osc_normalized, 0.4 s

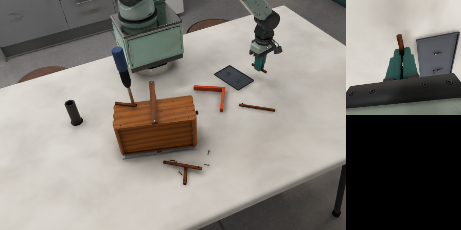R 311 377 54, 0 -3 -100, 25 -97 2, 8. Camera 1240 -337 920, -67 22 -70, 39 92 -8

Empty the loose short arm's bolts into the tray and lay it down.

[0.129, 0.377, 0.000, 0.720, 0.188, 0.002, 0.92]
